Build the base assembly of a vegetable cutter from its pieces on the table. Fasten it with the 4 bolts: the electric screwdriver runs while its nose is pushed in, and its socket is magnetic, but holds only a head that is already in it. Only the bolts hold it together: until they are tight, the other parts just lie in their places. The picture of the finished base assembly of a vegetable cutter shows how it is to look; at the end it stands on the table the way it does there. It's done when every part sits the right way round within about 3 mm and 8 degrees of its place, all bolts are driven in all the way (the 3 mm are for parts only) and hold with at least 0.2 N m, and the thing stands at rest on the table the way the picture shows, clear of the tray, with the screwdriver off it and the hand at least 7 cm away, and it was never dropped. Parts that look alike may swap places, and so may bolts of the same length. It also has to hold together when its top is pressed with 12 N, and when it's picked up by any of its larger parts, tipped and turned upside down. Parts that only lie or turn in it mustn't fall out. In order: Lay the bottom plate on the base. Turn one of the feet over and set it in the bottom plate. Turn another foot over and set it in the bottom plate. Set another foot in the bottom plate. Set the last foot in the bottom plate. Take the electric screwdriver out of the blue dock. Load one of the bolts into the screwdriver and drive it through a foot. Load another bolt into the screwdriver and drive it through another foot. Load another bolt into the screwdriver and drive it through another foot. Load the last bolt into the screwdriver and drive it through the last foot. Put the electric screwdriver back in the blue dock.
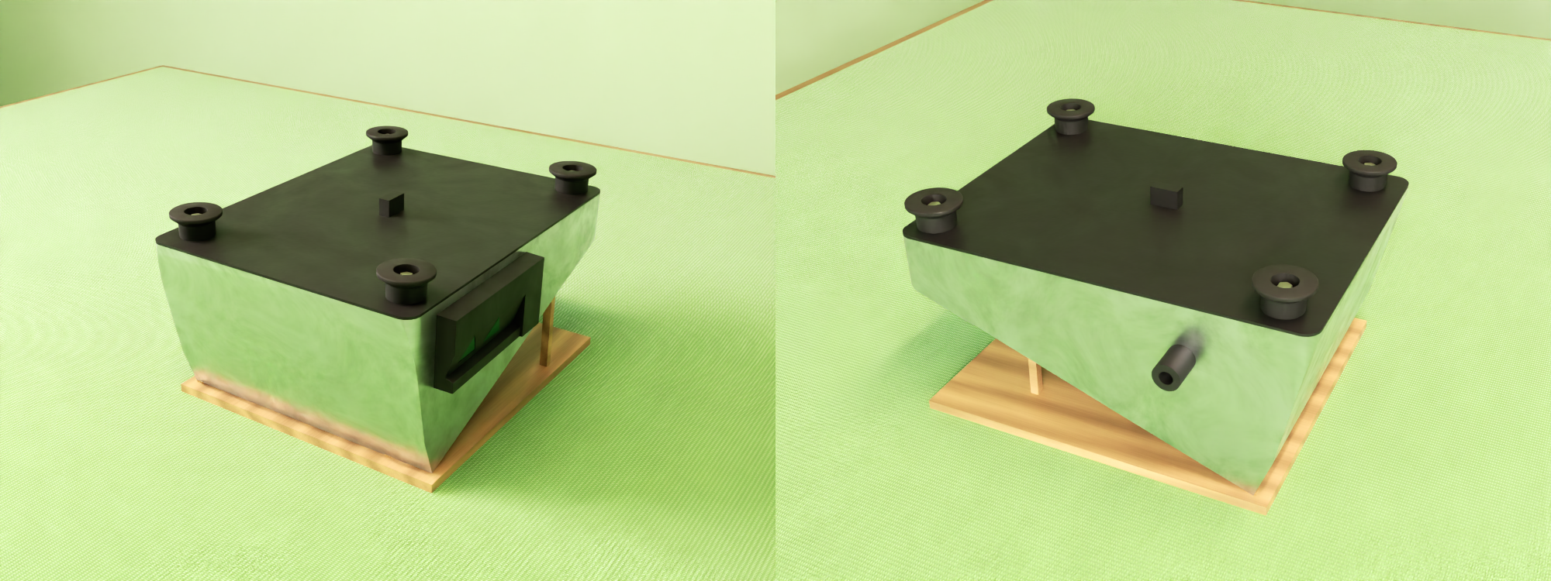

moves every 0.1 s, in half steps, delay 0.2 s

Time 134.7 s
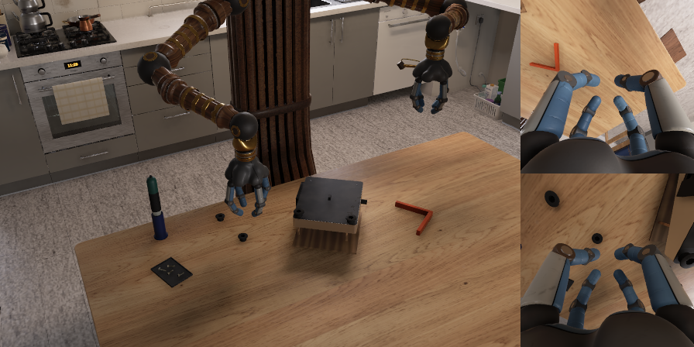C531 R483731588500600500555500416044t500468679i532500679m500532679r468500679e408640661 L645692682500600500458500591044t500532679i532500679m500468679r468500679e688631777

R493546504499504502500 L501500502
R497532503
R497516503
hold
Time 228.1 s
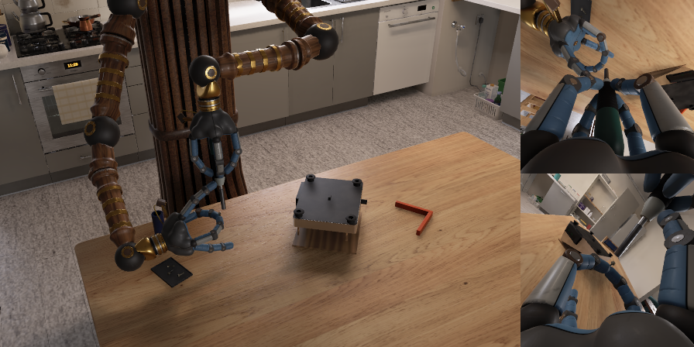C531 R463722563590486542542501409000t500493663i616500677m499508663r384500677e371674616 L464685569506599486478515596025t500522678i523500678m500477678r478499678e543617643

Rt500503498i501500500r499500499 Lt501479488
Rt500502498i503500499m501495496r497500498 Lt501479487
Ri505500498r495500497 Lt501479487
Ri506500497r494500497 Lt501479487
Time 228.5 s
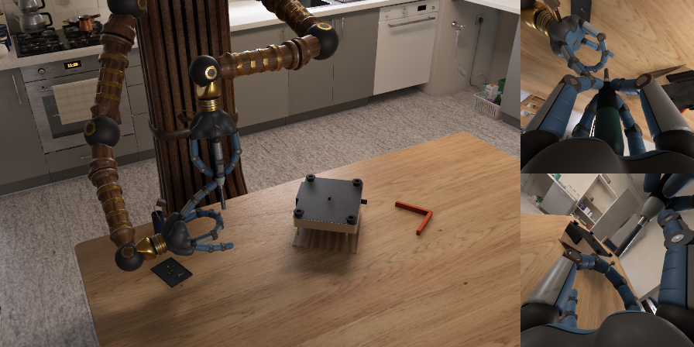C531 R463722563590486542542501409000t500492663i616500677m499508663r384500677e371674616 L464685569506599486478515596025t500522678i523500678m500477678r478499678e543617643

Rt500502499i506500497m501496497r494500497 Lt501479488i466496477
Ri505500497r495500498 Lt501479488
Ri504500498r495500498 Lt501479487
Ri504500498 Lt501479487m498537474
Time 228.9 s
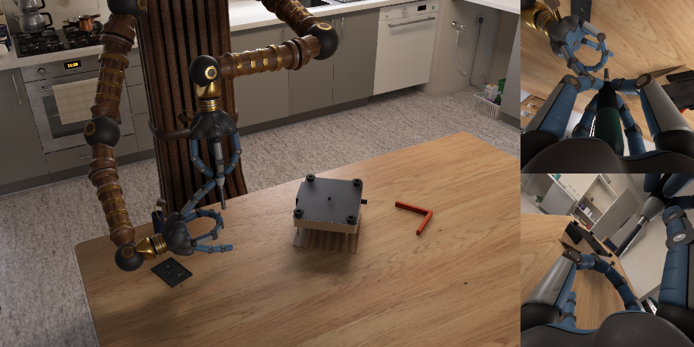C531 R463722563590486542542501409000t500492663i623500674m500508663r377500673e371674616 L464685569506599486478515596025t500522678i523500678m500477678r478499678e543617643

Rr498500499 Lt501479487
Ri502500499r499500499 Lt501479488
R491496502r499500499 L506492510t501479488
R479496494 L513486522t501479487
R463496490501500502500r499500499 L522480533502500501500t501479487
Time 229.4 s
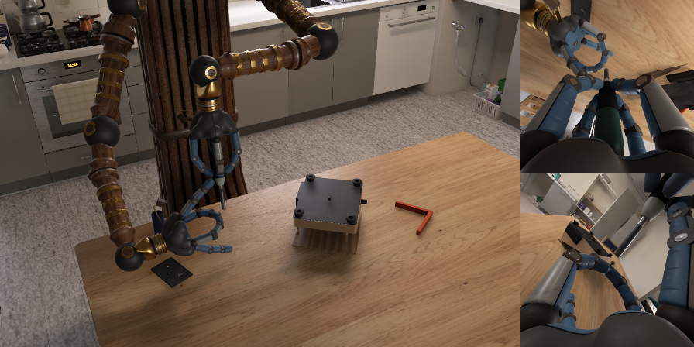C531 R463722563590486542542501409000t500492663i628500671m500508663r373500671e371674616 L464685569506599486478515596025t500522678i523499678m500477679r478499678e543617643

R453498489502500507500i501500499 L527474538505500503500t501479487
R453498491502500515500 L526474534511500505500t501479488
R459494497502498523500r499500500 L520478524517500507500t501479488e510492503
R463492500505498528500 L513484514517498507500t501479487
